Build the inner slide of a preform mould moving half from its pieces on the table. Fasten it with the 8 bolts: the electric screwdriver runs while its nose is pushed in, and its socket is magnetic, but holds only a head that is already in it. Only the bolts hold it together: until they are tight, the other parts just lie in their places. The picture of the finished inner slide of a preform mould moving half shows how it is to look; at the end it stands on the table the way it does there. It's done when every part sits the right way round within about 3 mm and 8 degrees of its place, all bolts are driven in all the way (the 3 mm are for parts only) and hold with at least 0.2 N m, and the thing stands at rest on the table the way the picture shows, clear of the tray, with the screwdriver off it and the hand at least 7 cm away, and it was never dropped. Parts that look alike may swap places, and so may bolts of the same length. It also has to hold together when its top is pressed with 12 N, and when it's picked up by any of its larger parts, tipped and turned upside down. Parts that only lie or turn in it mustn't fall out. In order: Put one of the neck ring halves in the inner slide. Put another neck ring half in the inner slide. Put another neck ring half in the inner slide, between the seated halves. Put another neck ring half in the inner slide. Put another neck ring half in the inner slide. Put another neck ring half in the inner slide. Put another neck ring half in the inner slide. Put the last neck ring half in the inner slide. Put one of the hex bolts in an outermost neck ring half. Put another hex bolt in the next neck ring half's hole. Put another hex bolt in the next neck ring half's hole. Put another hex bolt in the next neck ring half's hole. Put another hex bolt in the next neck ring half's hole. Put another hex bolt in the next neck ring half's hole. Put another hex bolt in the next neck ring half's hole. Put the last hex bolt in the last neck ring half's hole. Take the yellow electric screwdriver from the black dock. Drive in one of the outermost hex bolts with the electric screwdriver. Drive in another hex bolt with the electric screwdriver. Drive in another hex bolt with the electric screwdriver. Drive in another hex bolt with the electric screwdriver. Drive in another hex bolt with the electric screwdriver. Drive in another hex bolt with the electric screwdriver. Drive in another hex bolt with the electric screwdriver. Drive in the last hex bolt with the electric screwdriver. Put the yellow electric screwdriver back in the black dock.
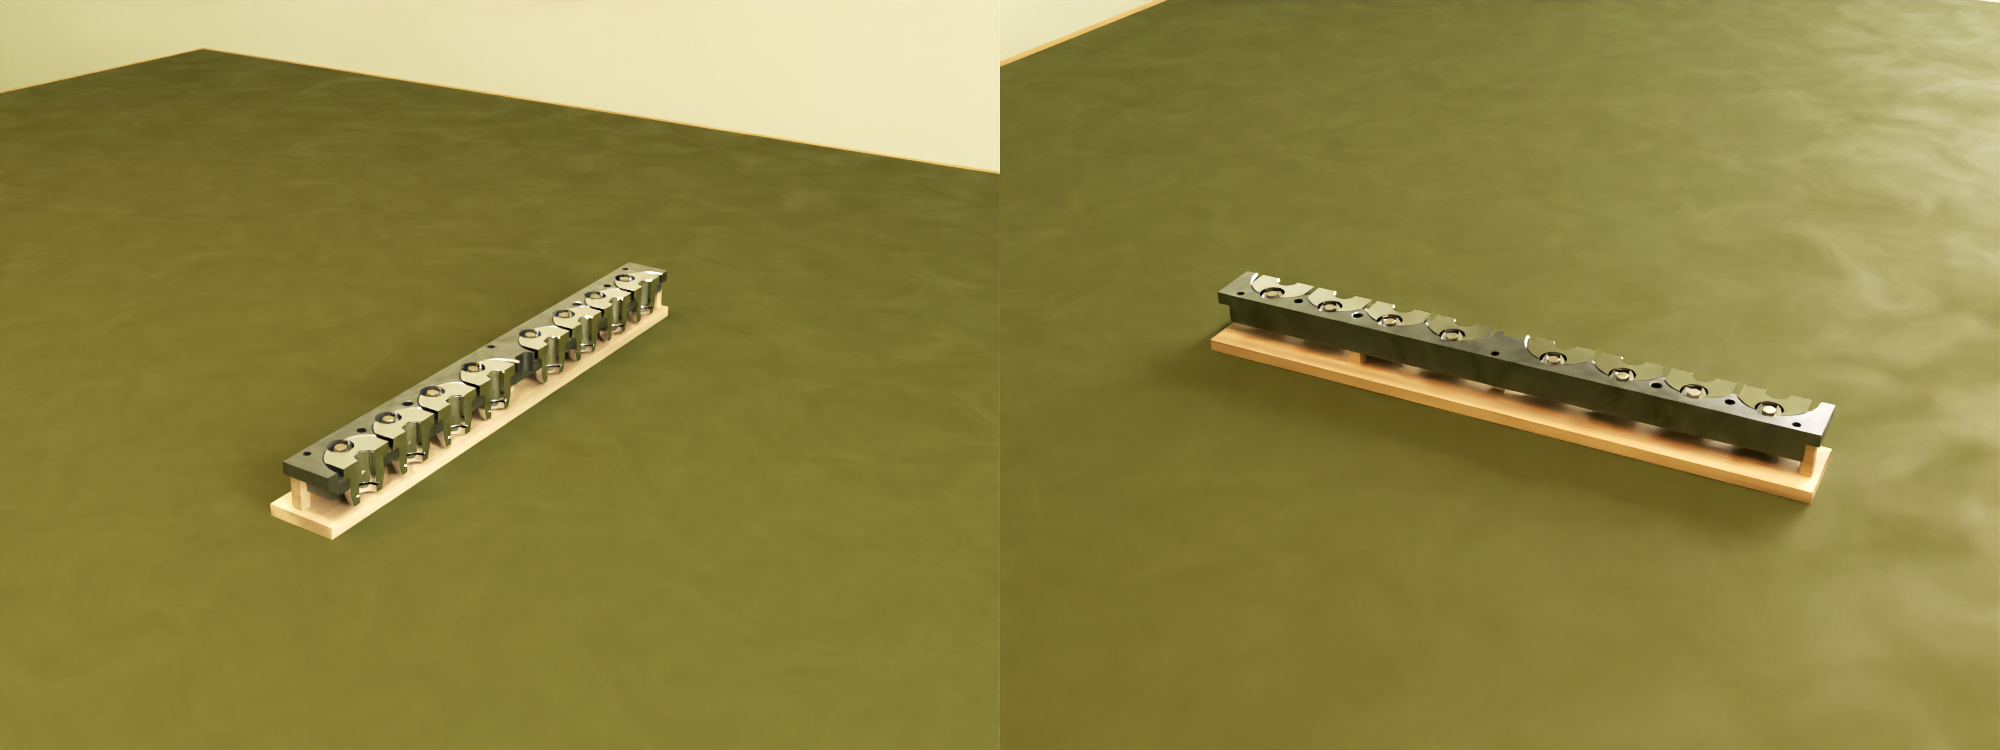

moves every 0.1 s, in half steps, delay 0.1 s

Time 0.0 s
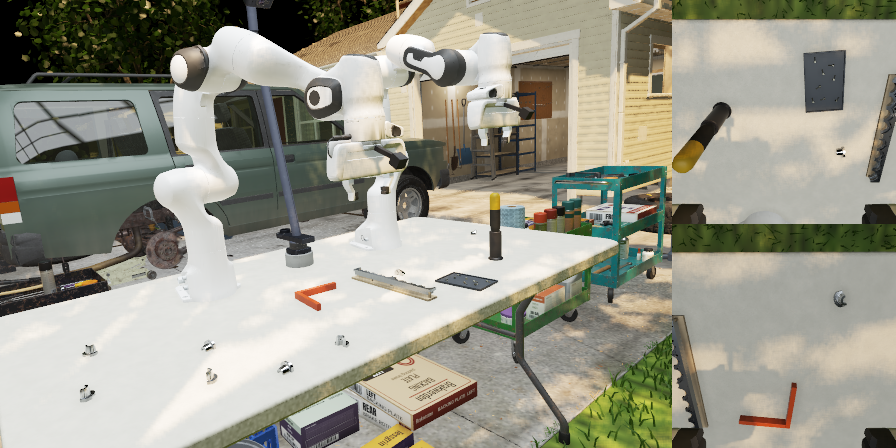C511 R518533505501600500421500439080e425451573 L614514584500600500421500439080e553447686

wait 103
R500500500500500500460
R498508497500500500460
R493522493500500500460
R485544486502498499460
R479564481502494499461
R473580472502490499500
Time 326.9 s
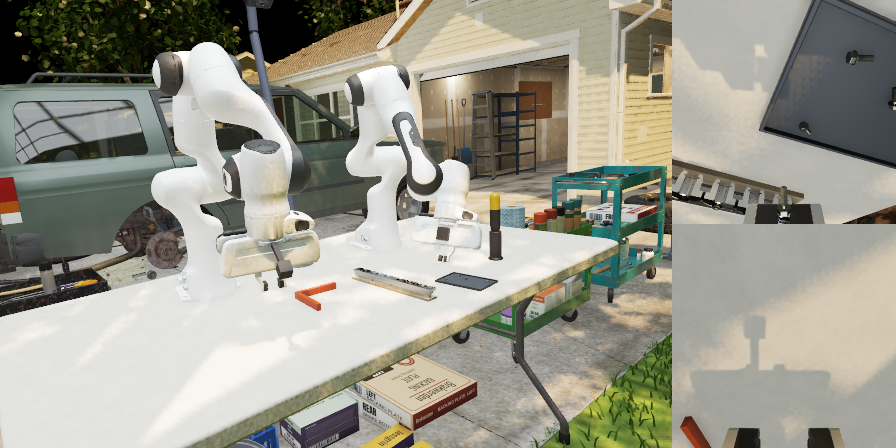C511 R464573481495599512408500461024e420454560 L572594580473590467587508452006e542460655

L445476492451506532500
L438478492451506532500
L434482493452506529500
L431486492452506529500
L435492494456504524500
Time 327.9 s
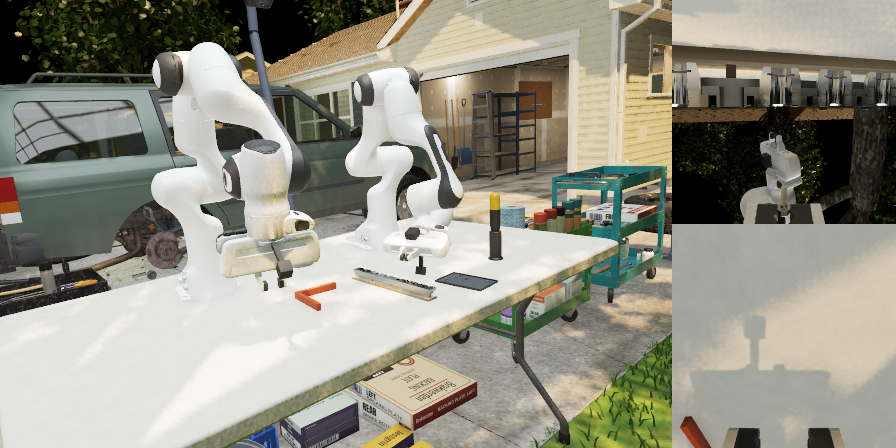C511 R464573481495599512408500461024e420454560 L544591577443531424580500440006e548464651

L497522500498500501500
hold
hold
hold
hold
hold
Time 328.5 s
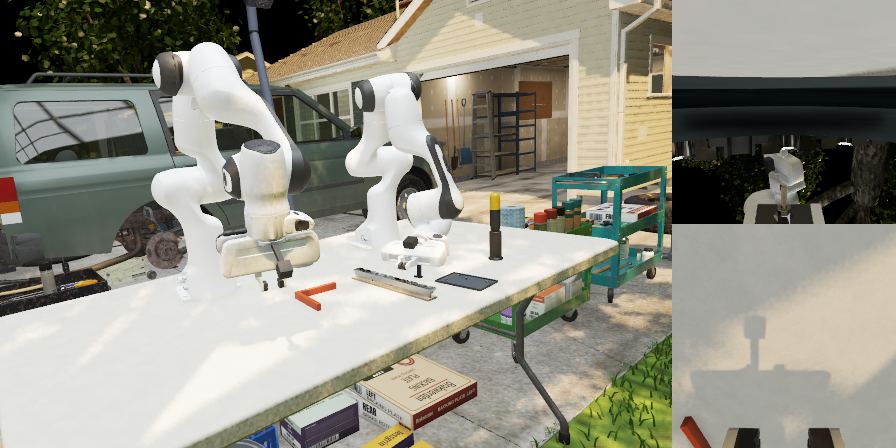C511 R464573481495599513408500461024e420454560 L543596577442529424580500440006e548468646

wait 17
L498500497
L491502491
L485502482
L480502475
L483506475
L486512483
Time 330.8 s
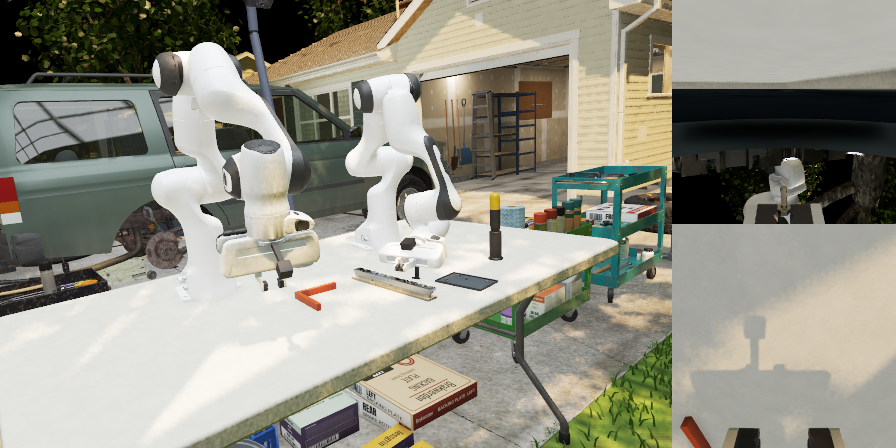C511 R464573481495599512408500461024e420454560 L540596573442529424580500440006e547469645

L491514491
L498512497
hold
hold
hold
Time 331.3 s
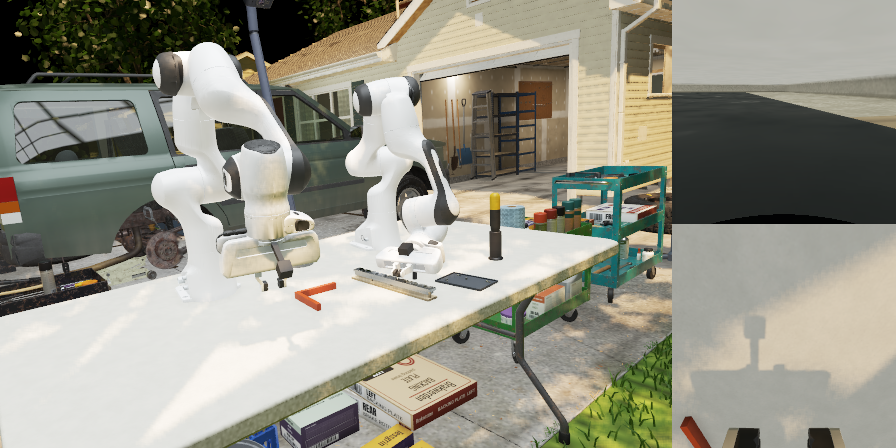C511 R464573481495599512408500461024e420454560 L538599571442529424580500440006e546471643

L500500500
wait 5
L500502500
L499504498
Le492504496
L500504500
hold
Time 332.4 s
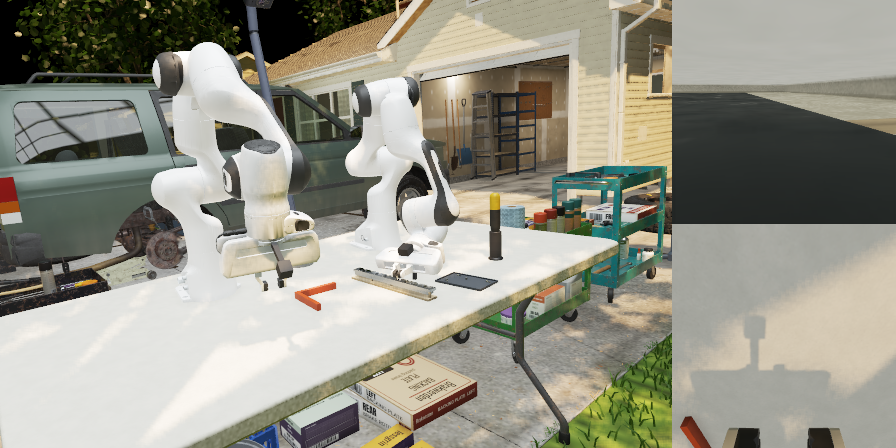C511 R464573481495599513408500461024e420454560 L538599570442529424580500440006e546472642

L501506502
hold
L500502500
hold
hold
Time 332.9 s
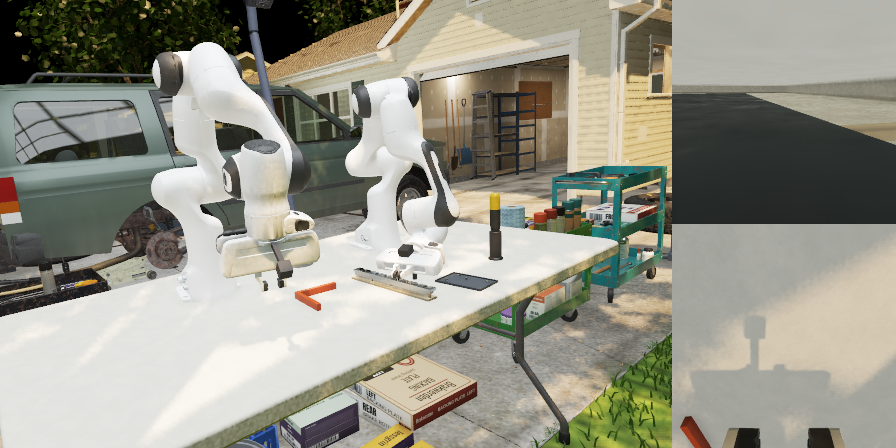C511 R464573481495599513408500461024e420454560 L538600571442529424580500440006e545472642

hold
hold
hold
hold
L500500500500500500505
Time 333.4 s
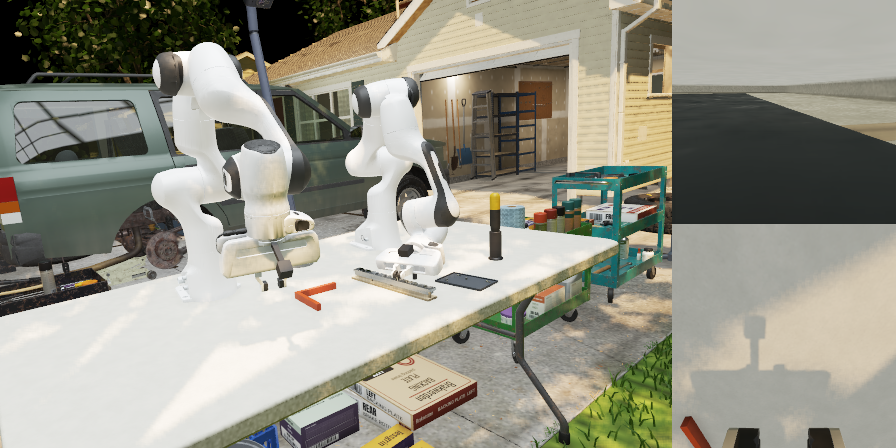C511 R464573481495599513408500461024e420454560 L538600571442529424580500440006e545472642

hold
hold
hold
hold
hold
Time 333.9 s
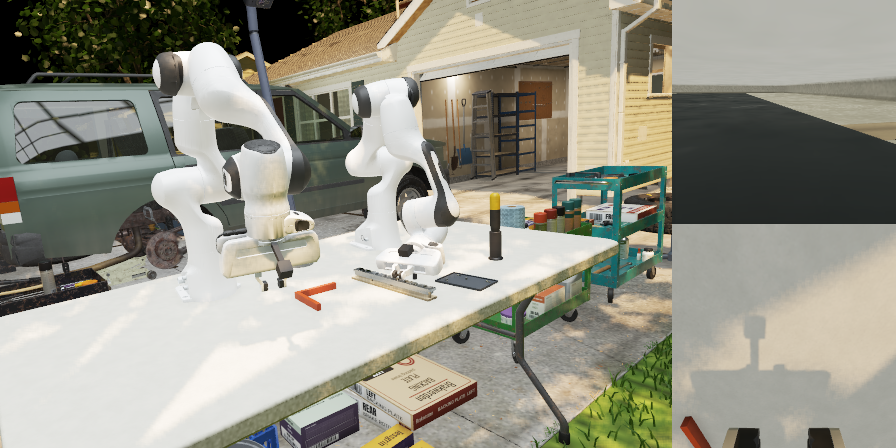C511 R464573481495599513408500461024e420454560 L538600571442529424580500440011e545472642

hold
hold
hold
hold
hold
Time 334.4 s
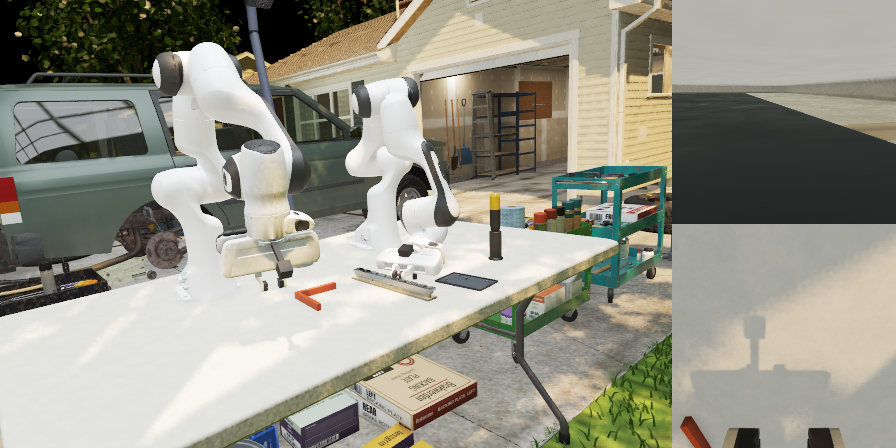C511 R464573481495599513408500461024e420454560 L538600571442529424580500440011e545472642

hold
hold
hold
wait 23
L500498500
L500488500
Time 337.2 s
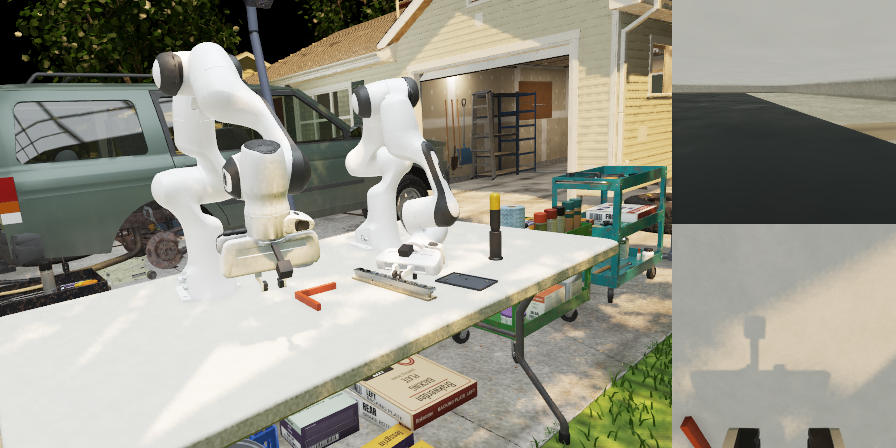C511 R464573481495599513408500461024e420454560 L538600571442529424580500440011e545472642

L500472500500502500500
L496452505503508498500
L492440513507516493500
L490440527512528486500
L491448543516540481500
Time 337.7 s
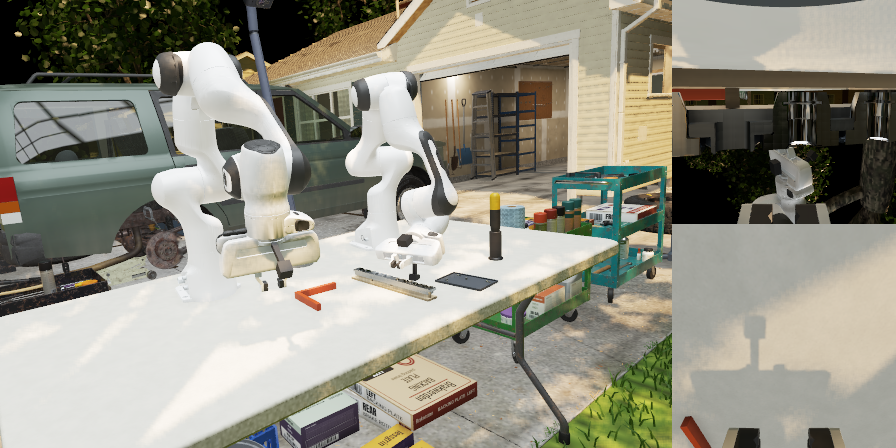C511 R464573481495599513408500461024e420454560 L537591572439532428576500435011e545465649

L503456549517546476500
L516466550519548472500
L533474547517548469500
L544478542513548466500
L561484535510548466500
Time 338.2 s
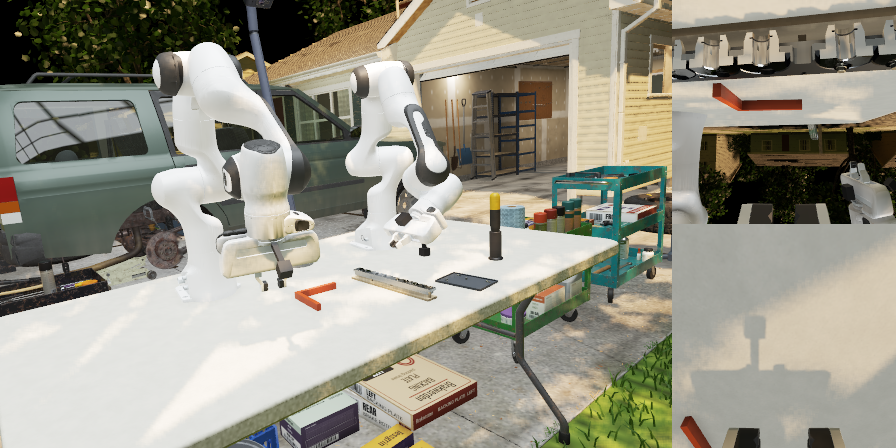C511 R464573481495599513408500461024e420454560 L540581584426555461546498411011e546455664

L572490530508546463500
L585498521507544461500
L590502510504544461500
L596510501500544461500
L597516493497544461500
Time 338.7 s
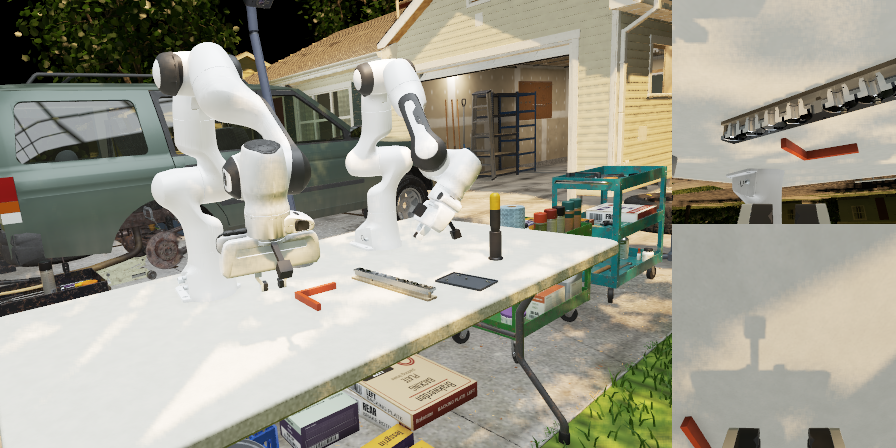C511 R464573481495599513408500461024e420454560 L559578591440579493505495400011e549453668

L596522484496544459500e494518463
L594524473493544459500
L591528466488542459500
L584532460487542460500
L575534454485542462500
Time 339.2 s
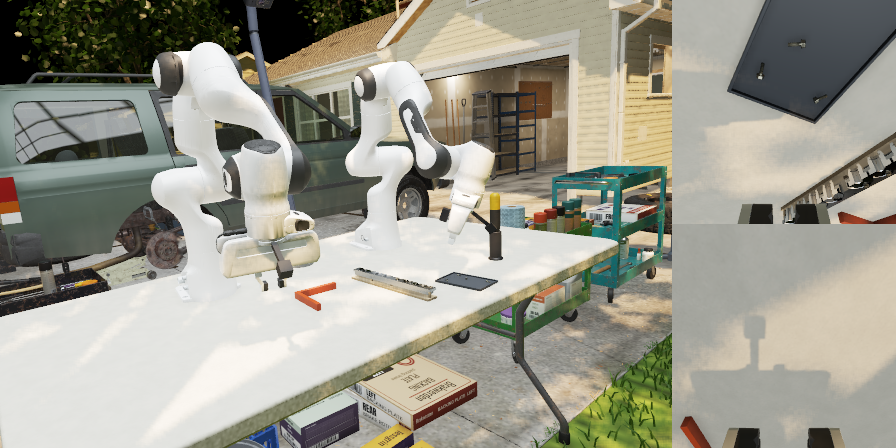C511 R464573481495599512408500461024e420454560 L584584586471596506464495407011e548458659

L564536448484542463500
L550540450484538467500
L536544458486532473500
L526550467489524481500
L517552479491516487500
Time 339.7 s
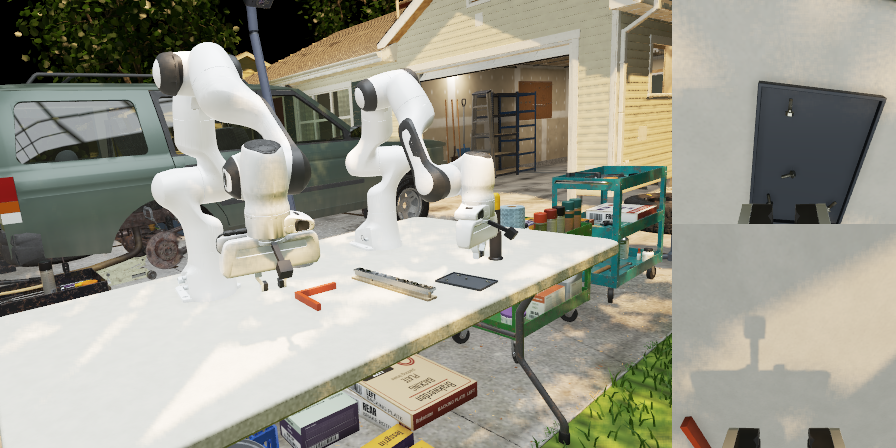C511 R464573481495599512408500461024e420454560 L599593574500600498433499426011e548467647

L508544490
L503530498
L503516500499500498500
hold
hold
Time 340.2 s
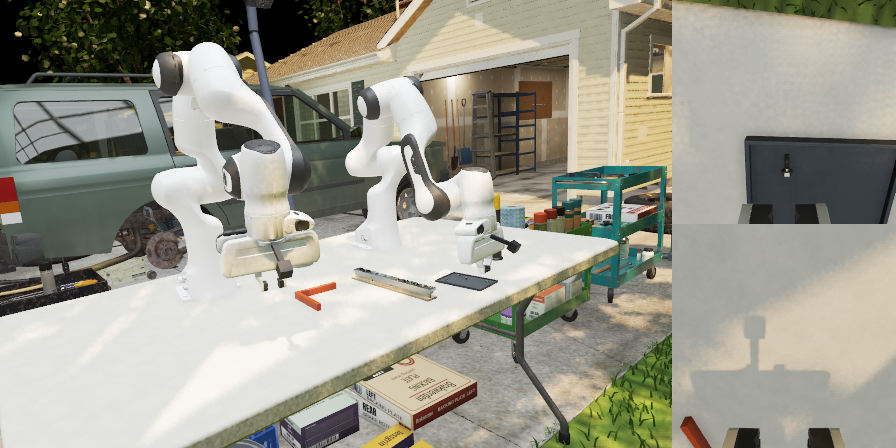C511 R464573481495599512408500461024e420454560 L601602571506600494428500431011e549473642

hold
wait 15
L499502498
L499508498
L499516498500498500500
L500524500
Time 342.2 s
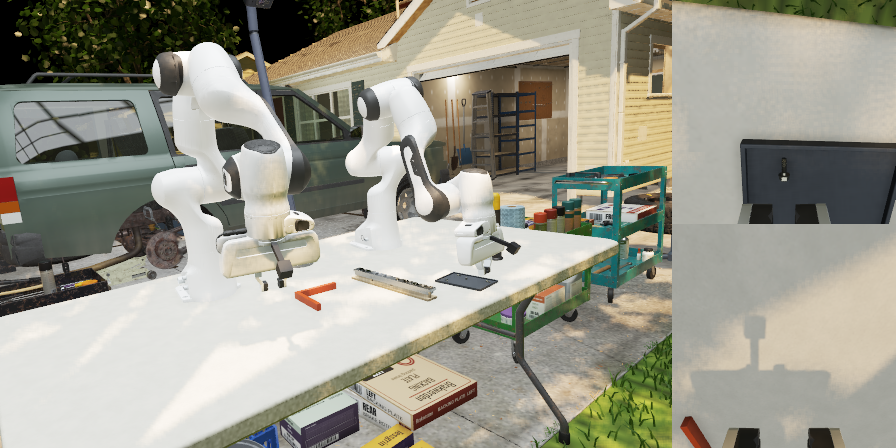C511 R464573481495599513408500461024e420454560 L601604571506600494428500431011e549473641

L500524500500498500500
L500520500e496514488
L500512500
L500508500
hold
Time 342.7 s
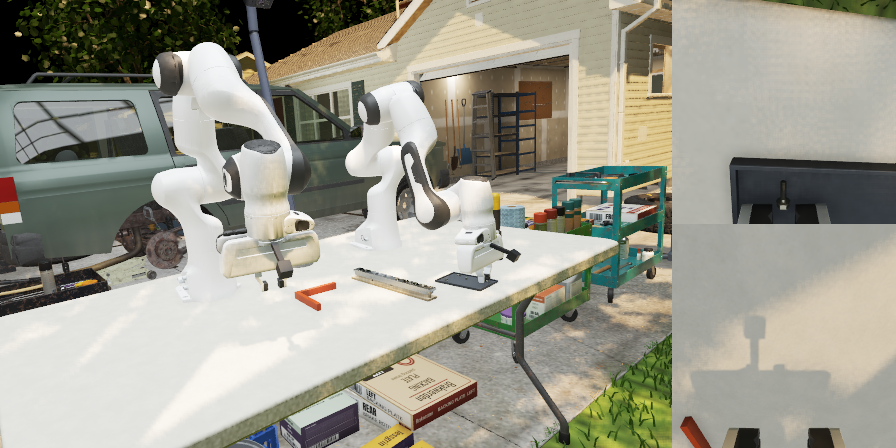C511 R464573481495599512408500461024e420454560 L601608571506600494429500430011e549477638

hold
L500500500
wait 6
L500500500500500500497
hold
hold
L500500500500500500497
hold
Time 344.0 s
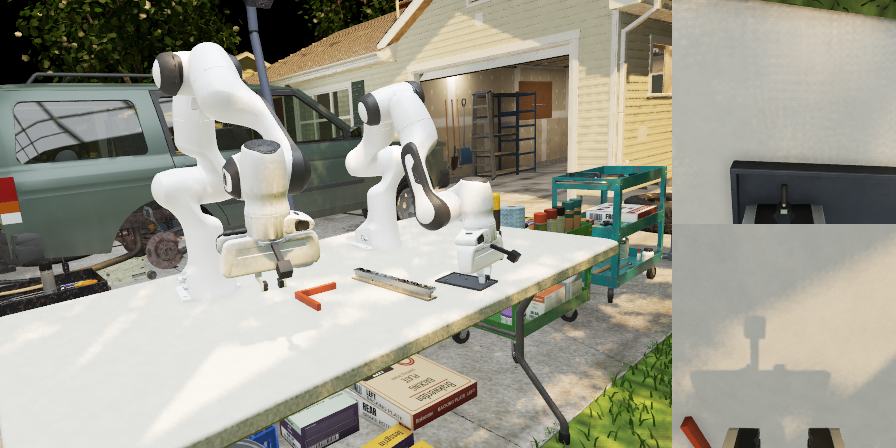C511 R464573481495599513408500461024e420454560 L601609571506600494429500430007e549477638

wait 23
L500498500
L500484500
L498470501501498502500
L493458507502494506500
L485458518504488512500
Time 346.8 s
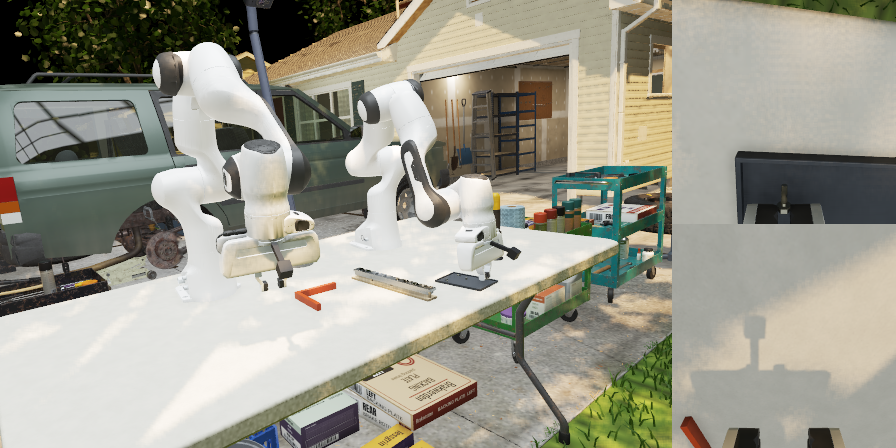C511 R464573481495599513408500461024e420454560 L601606571506600494429500429006e549475639

L473470534506478523500
L459488546511470534500
L445498551513464540500
L428500548514462544500
L418496543512462545500
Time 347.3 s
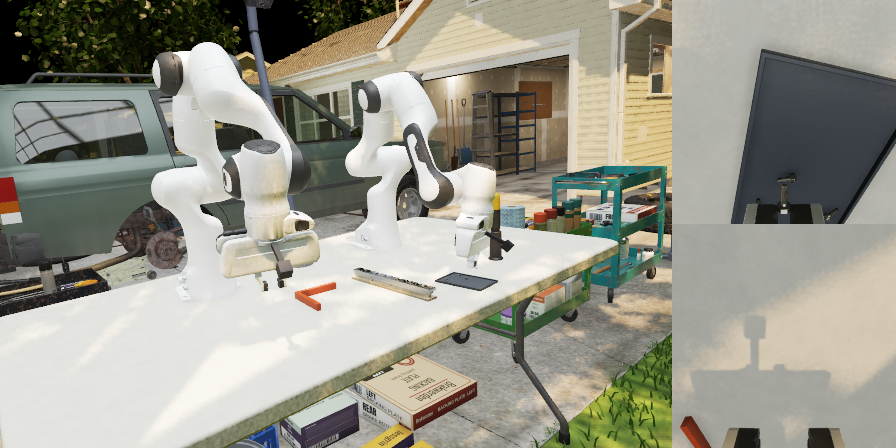C511 R464573481495599513408500461024e420454560 L592600580484599500447491416006e551467647

L410494539511464546500
L403490532512464548500
L401486526510464549500
L398482518508466550500
L399480512508466550500e500494507
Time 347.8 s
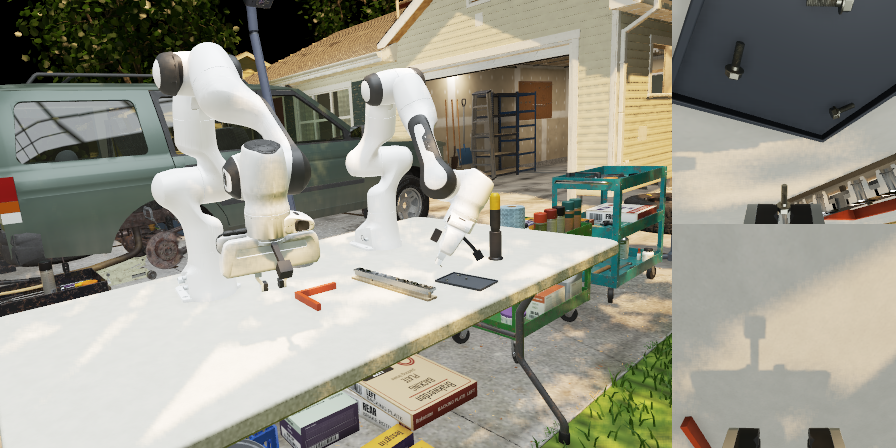C511 R464573481495599513408500461024e420454560 L569598589447585497484486402006e554463653

L403478502506466550500
L414474492504468551500
L425474484502468552500
L436476479501468550500
L454482476499472544500
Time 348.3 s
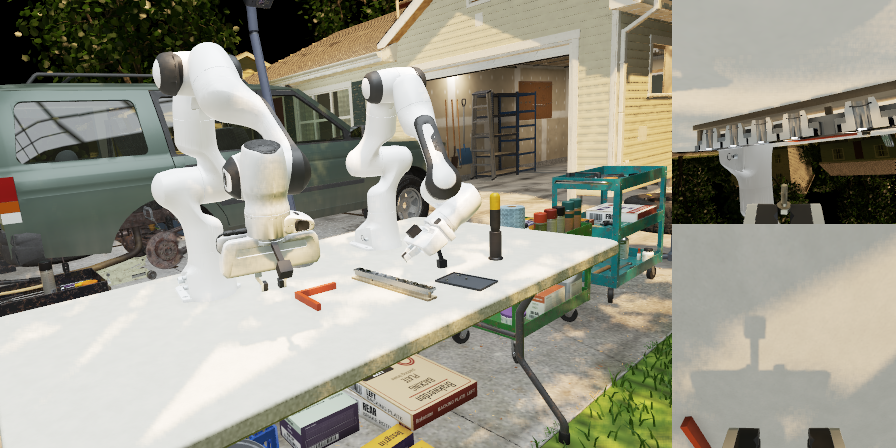C511 R464573481495599513408500461024e420454560 L545592589419555479519491402006e555462654

L469492477499478537500
L481514484500484527500
L489530491500490517500
L494534495499494508500
L499526496
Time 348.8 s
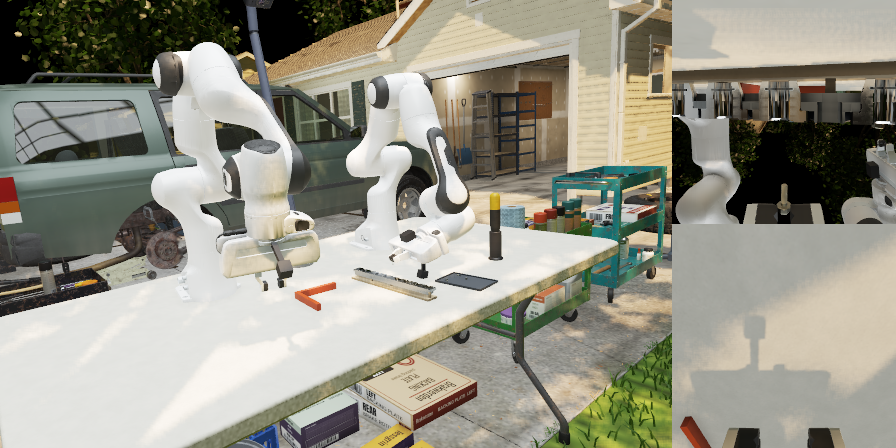C511 R464573481495599512408500461024e420454560 L537592585412530464538500407006e559468648

L500514500
hold
L500500500
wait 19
L497500500
L492500496
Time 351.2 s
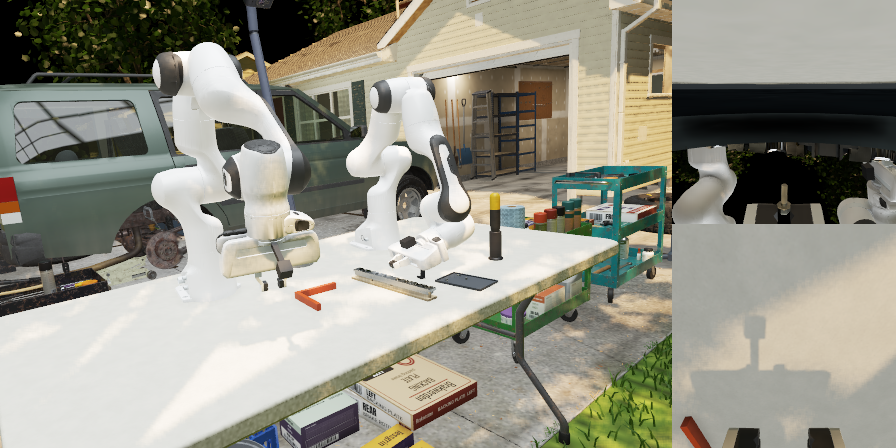C511 R464573481495599513408500461024e420454560 L537596584412529463539500408006e560471645

L483502493
L473502490
L470504489
L476510490
L485514496
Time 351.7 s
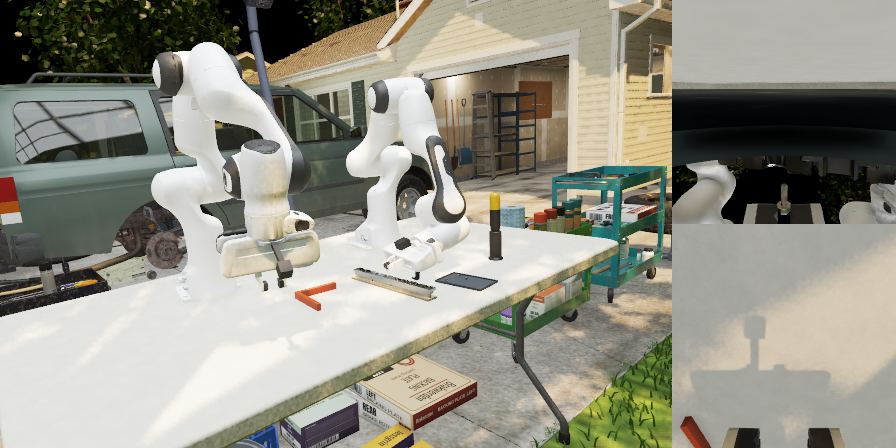C511 R464573481495599513408500461024e420454560 L532596582412529463539500408006e558471644

L492514499
L499508498
hold
hold
L501500502
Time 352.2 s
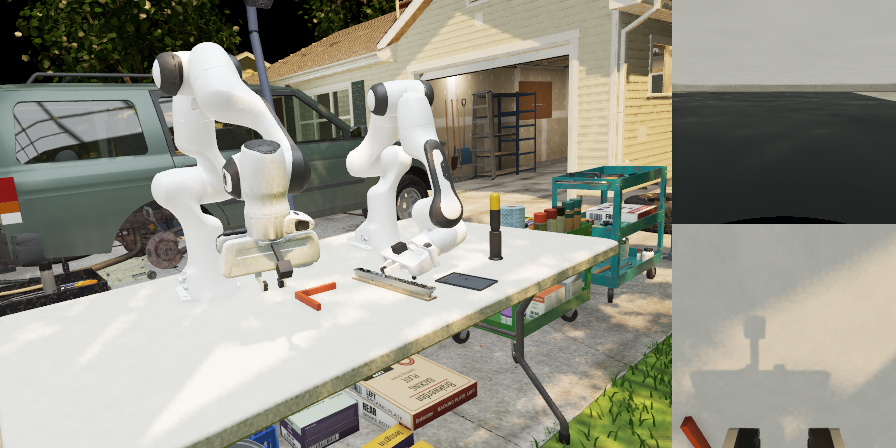C511 R464573481495599512408500461024e420454560 L530599581412529463539500408006e558473643

hold
L500500500
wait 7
L500502500
L500504500
L500504500
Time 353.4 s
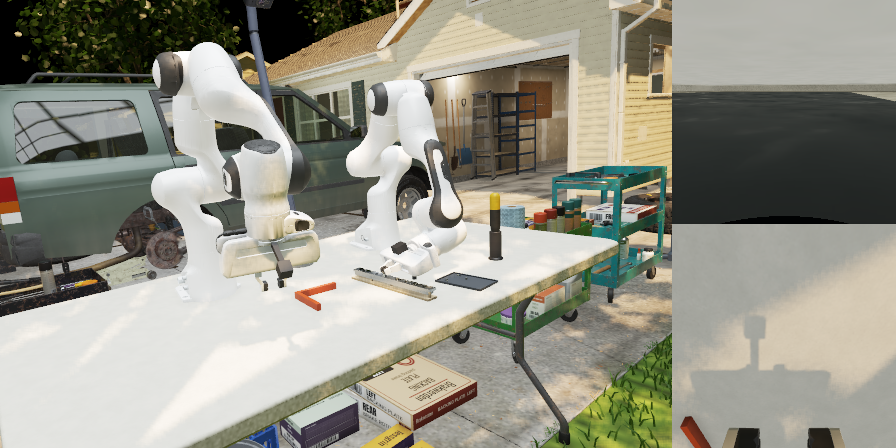C511 R464573481495599513408500461024e420454560 L530599582412529463539500408006e558473643

L500504500
L501506502
hold
hold
hold
